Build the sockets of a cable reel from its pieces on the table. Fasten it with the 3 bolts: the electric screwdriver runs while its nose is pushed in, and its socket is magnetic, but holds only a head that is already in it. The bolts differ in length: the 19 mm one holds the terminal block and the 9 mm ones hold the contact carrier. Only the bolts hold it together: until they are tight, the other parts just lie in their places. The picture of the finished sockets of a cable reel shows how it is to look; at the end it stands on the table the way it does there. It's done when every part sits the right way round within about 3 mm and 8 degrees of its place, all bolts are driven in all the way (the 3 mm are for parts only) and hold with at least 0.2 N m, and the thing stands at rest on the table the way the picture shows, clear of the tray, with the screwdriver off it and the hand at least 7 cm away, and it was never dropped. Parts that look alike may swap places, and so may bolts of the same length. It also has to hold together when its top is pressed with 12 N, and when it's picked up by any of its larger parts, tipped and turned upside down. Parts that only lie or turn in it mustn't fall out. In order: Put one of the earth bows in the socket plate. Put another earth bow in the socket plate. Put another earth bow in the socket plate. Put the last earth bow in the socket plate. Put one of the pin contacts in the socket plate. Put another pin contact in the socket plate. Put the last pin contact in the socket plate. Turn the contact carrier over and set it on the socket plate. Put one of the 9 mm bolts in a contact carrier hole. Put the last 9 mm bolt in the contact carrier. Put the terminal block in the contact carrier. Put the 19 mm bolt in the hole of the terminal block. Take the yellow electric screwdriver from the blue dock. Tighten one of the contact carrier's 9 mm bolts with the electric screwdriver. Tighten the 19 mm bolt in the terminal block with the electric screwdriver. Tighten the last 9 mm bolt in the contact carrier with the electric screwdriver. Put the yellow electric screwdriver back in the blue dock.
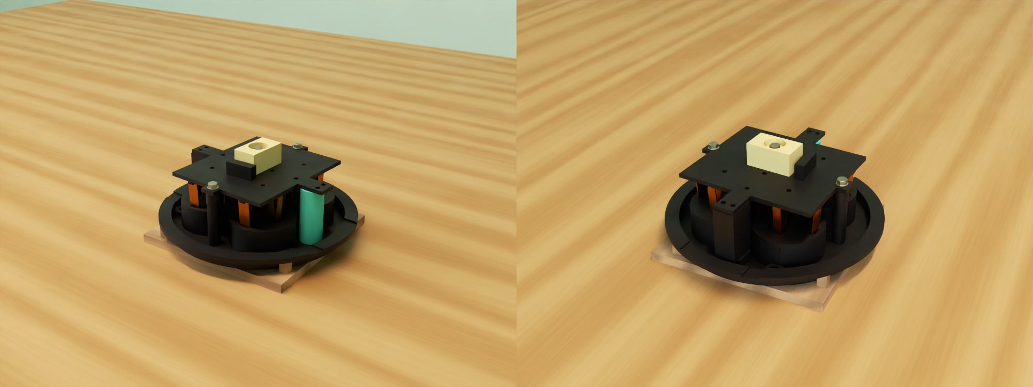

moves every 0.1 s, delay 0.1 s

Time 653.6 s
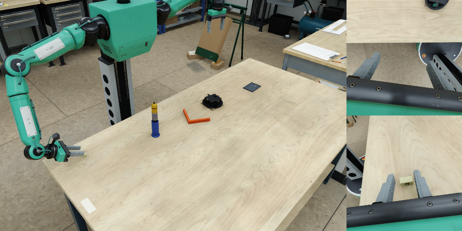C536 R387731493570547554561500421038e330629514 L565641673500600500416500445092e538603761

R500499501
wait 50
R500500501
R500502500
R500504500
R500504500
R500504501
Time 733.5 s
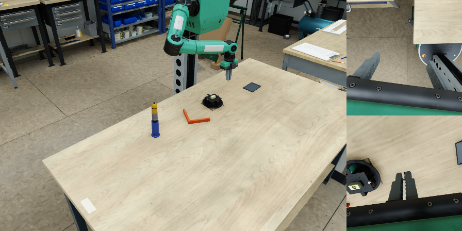C536 R588711642508599490585498553006e496642618 L691641789500600500415500447092e666604877

R471502488488495494500
R475502490490496494500
R480501492492497495500
R487501495495498496500
R492501497497499498500
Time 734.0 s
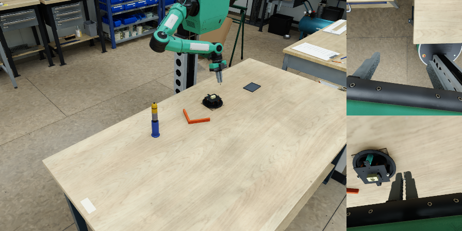C536 R574713636520594472580501559006e478639623 L691641789500600500415500447092e666604877

R496500499499499499500
hold
R499499501500500500500
hold
R499500500
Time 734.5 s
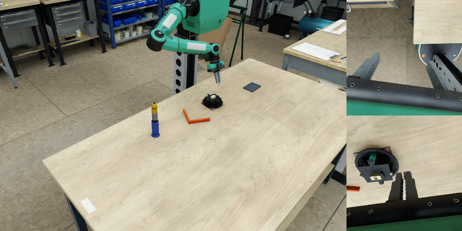C536 R572713635523592470579500561006e474638624 L691641789500600500415500447092e666604877

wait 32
R499499500
R497500497
R494500491
R490501483
R487501477
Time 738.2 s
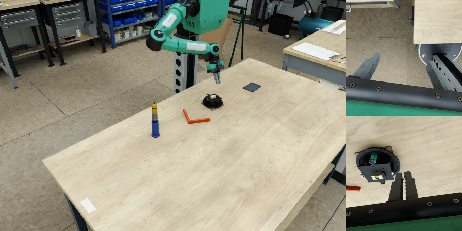C536 R571713633522593470580501561006e473638624 L691641789500600500415500447092e666604877

R486501475
R485501474501500501500
R486500475
R488501478
R491503484
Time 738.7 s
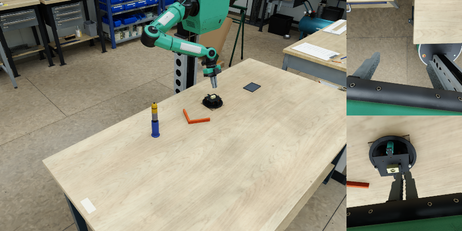C536 R565714620522593471579501561006e465633627 L691641789500600500415500447092e666604877

R494504490
R496505494
R497506497
R497507499
R498507499
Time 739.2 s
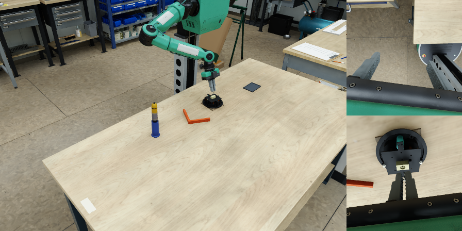C536 R562717614522593470579501561006e463632629 L691641789500600500415500447092e666604877

R499505500
R500503500
hold
hold
hold
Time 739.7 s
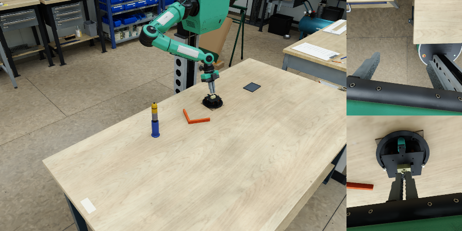C536 R562720614522593470579501561006e463633628 L691641789500600500415500447092e666604877

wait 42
R499500500
R499501500
R499502501
R499502501
R500502501
R500502501
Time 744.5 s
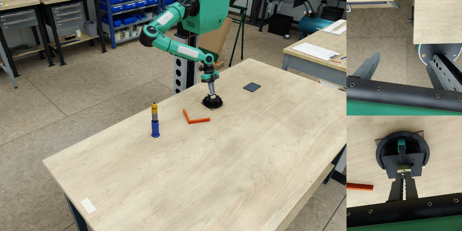C536 R561720614522593470579501561006e464634628 L691641789500600500415500447092e666604877

R499502501
hold
R499501500
R499502500
R499499501
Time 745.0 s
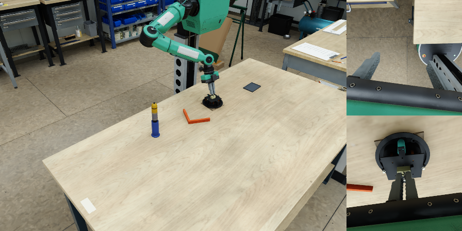C536 R562721614522593470579501561006e464634628 L691641789500600500415500447092e666604877

R499499500
hold
hold
hold
hold
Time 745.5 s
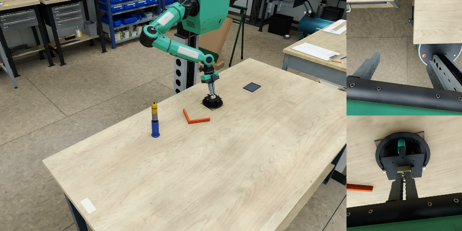C536 R562721614522593470579501561006e464634628 L691641789500600500415500447092e666604877

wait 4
R499500501
hold
hold
hold
R499500501
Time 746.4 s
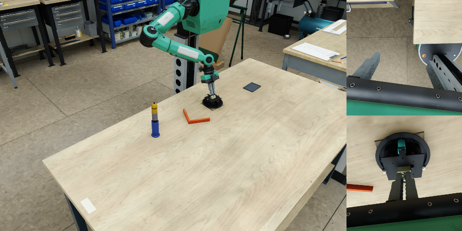C536 R561721614522593470579501561006e464634628 L691641789500600500415500447092e666604877

hold
hold
R500500500
hold
hold
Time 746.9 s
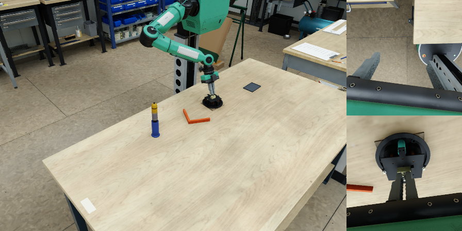C536 R561722614522593470579501561006e464634628 L691641789500600500415500447092e666604877

Re497507503
hold
hold
hold
hold
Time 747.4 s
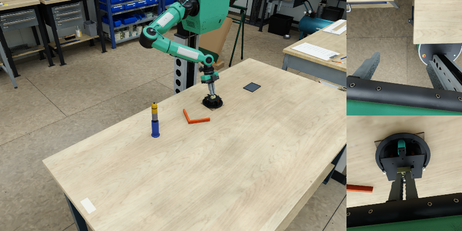C536 R562722614522593470579501561006e463636629 L691641789500600500415500447092e666604877

R499500500
hold
R499501501
R500501501
R500502501
hold
R499498501
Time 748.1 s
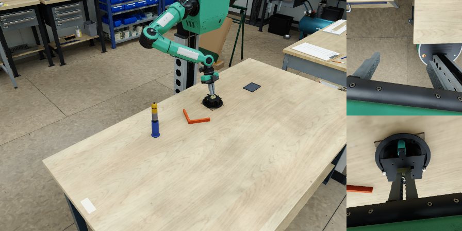C536 R562723614521593470580501561006e464636629 L691641789500600500415500447092e666604877

hold
hold
R500500500
hold
hold
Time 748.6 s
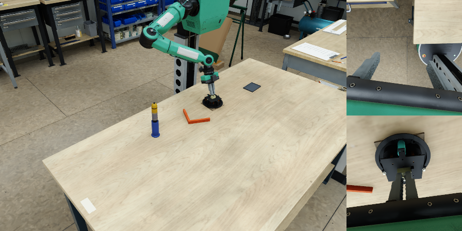C536 R562722614522593470579501561006e463636629 L691641789500600500415500447092e666604877

hold
hold
R499499501500500500507
hold
hold
R499498500
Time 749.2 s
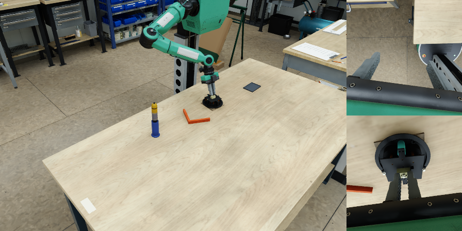C536 R562722614521593470579501561013e464636629 L691641789500600500415500447092e666604877

R500497500
R500494500
R500492501500500500507
R498489503502500501500
R496486506505500503518
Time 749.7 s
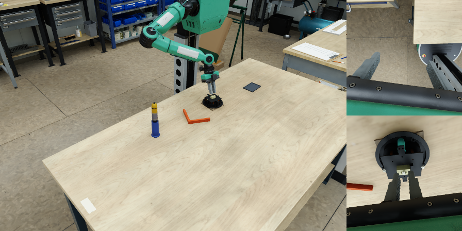C536 R562720614521593471580501561020e463636629 L691641789500600500415500447092e666604877

R493484509509500506500
R490482513512500509506
R489485514512500509500
R492489511509500506500
R496493507506500503500
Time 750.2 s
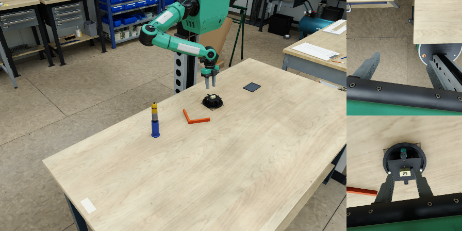C536 R558712620509599487579500561041e463632629 L691641789500600500415500447092e666604877

hold
R499499501
hold
hold
hold
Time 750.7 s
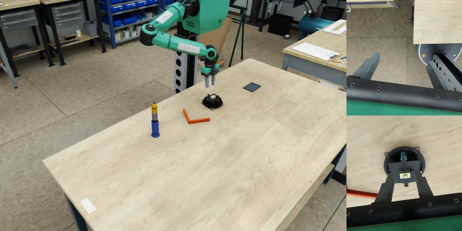C536 R557711621508599491580499561041e463632628 L691641789500600500415500447092e666604877

hold
hold
hold
hold
hold
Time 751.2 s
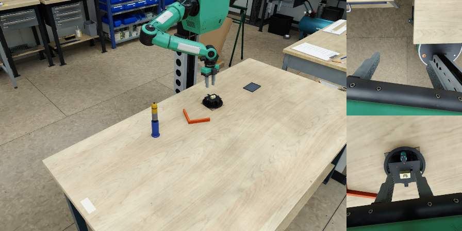C536 R557711621508599491580499561041e463632628 L691641789500600500415500447092e666604877

hold
hold
hold
hold
hold
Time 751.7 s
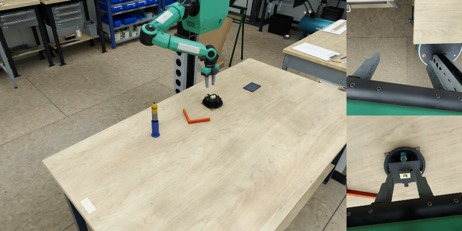C536 R557711621508599491580499561041e463632628 L691641789500600500415500447092e666604877

hold
hold
hold
hold
hold
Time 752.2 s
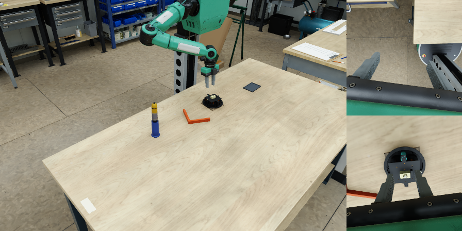C536 R557711621508599491580499561041e463632628 L691641789500600500415500447092e666604877

hold
hold
hold
hold
hold
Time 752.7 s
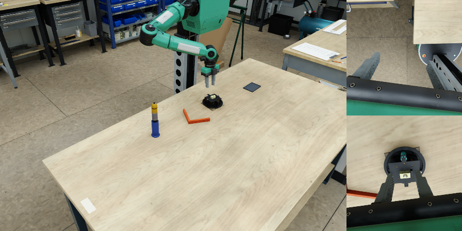C536 R557711621508599491580499561041e463632628 L691641789500600500415500447092e666604877

hold
hold
hold
hold
hold
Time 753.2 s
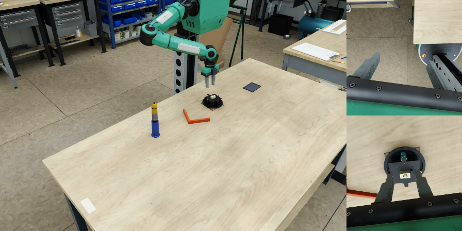C536 R557711621508599491580499561041e463632628 L691641789500600500415500447092e666604877

hold
hold
hold
hold
hold
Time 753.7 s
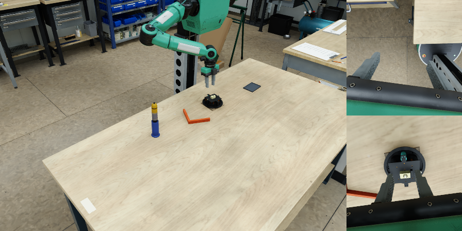C536 R557711621508599491580499561041e463632628 L691641789500600500415500447092e666604877

hold
hold
hold
hold
hold
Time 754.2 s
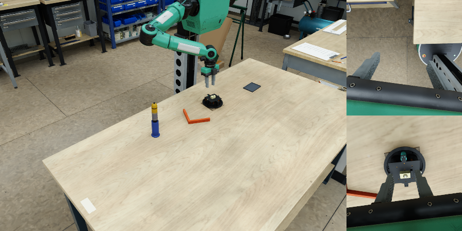C536 R557711621508599491580499561041e463632628 L691641789500600500415500447092e666604877

hold
hold
hold
hold
hold
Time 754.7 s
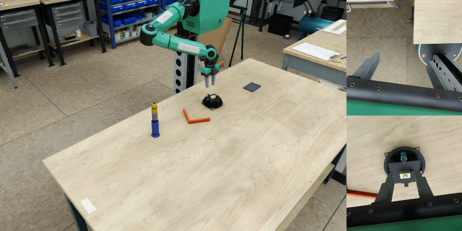C536 R557711621508599491580499561041e463632628 L691641789500600500415500447092e666604877

hold
hold
hold
hold
hold
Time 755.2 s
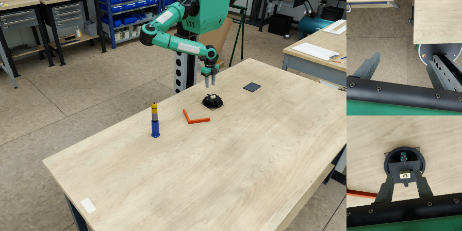C536 R557711621508599491580499561041e463632628 L691641789500600500415500447092e666604877

hold
hold
hold
hold
hold
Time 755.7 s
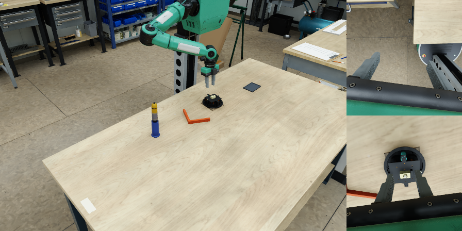C536 R557711621508599491580499561041e463632628 L691641789500600500415500447092e666604877

hold
hold
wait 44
R499495500500499501500
R499489500
R501479499501499501500
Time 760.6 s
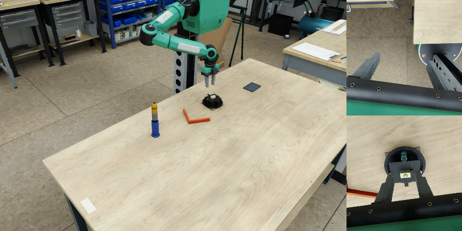C536 R557710620507599491579500561041e463632628 L691641789500600500415500447092e666604877

R502471498502498501505
R503465497502498502500
R502463498502498502500
R503463498502497502500
R502464498502497502500
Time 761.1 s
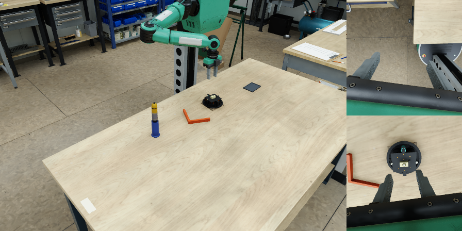C536 R558694619505600494577500564046e464629628 L691641789500600500415500447092e666604877

R502464498502497502500
R502463499502498502500
R503464499502498502500
R503466498502498502500e509491494
R502475498502498501500
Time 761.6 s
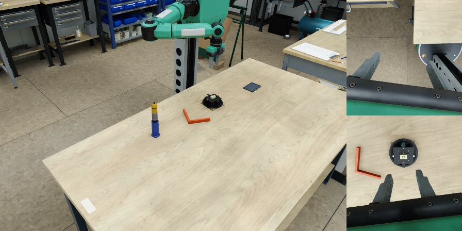C536 R560675618501600498574501567046e466625626 L691641789500600500415500447092e666604877

R500483499
R499492500
R499497500500500501500
hold
hold
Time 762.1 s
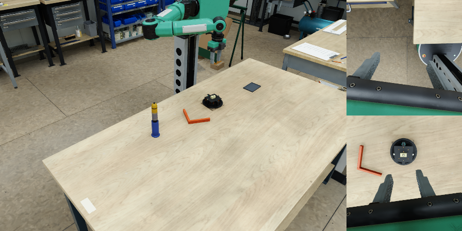C536 R561669617500600499573501568046e468623625 L691641789500600500415500447092e666605877

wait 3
R499499501
B500496500
B500488500
B500478500
B500469500
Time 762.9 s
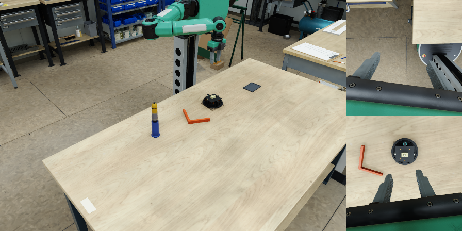C536 R559668616499600499573501568046e467623623 L690642788499600499415499447092e665605876

B500462500
B500454500
B500447500
B500441500
B500437500
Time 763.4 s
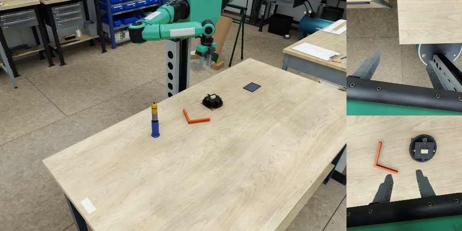C536 R541669600500600499573501568046e451623608 L672641771500600500415499447092e649605861

B500432500
B500430499
B499429499
B499428500
B500428500
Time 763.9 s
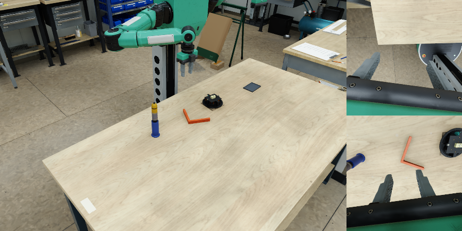C536 R514669574500600499573501568046e425623584 L645641746500600500415500447092e623605837

B500431500
B500434500
B500438500
B500444500
B500449500
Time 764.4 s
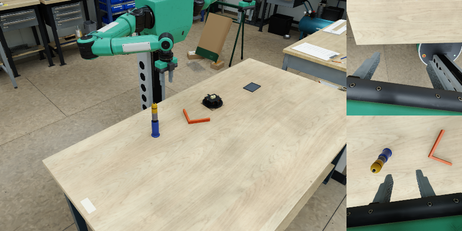C536 R488669550500600500573500568046e399623560 L619641721500600500415500447092e597605812

B500456500
B500465499
B500472500
B500481500
B500490500
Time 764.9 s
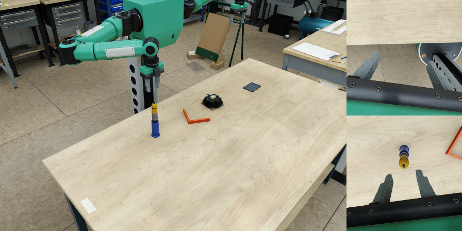C536 R474669537500600500573500568046e383623545 L604641708500600500415500447092e581605797

hold
hold
hold
hold
hold
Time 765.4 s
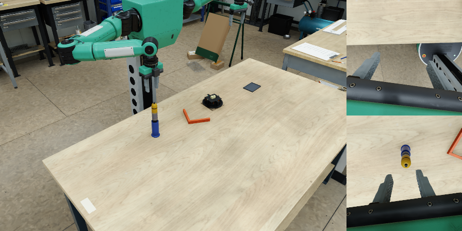C536 R473669536500600499573501568046e381623543 L604641708500600500415500447092e579605795

hold
hold
hold
hold
hold
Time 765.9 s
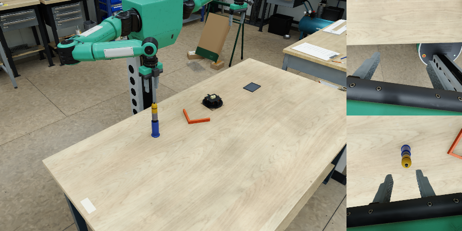C536 R473669536500600499573501568046e381623543 L604641707500600500415500447092e579605795

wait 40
R501501501
R503503501
R504506501
R504507500
R503506499
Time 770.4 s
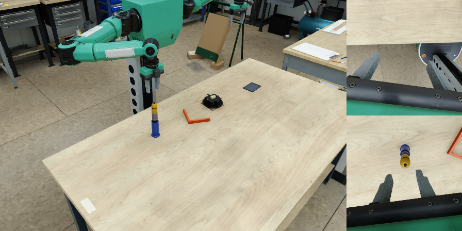C536 R474670536500600499573501568046e382624543 L604641707500600500415500447092e579605795

R502505500
hold
hold
R499499500
hold
hold
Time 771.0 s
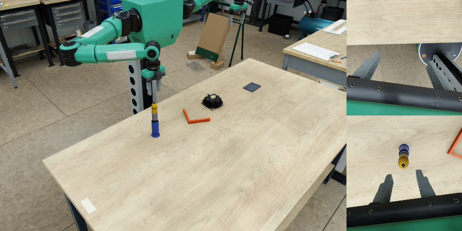C536 R476673536500600499573501568046e383624542 L604641707500600500415500447092e579605795

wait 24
R499501501
R499503501
R499508500
R498514500
R498518500
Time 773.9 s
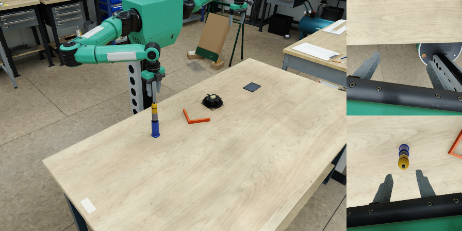C536 R476675536500600499573501568046e383625542 L604641707500600500415500447092e579605795

R498519500
R500520500500500499500
R500522501
R500524501
R499526500
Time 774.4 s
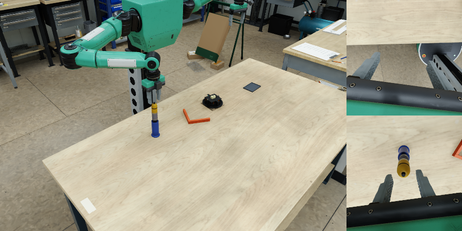C536 R476687536500600500573500568046e383628543 L604641707500600500415500447092e579605795

R499527500
R499527501
R499525501
R499522501
R499517501
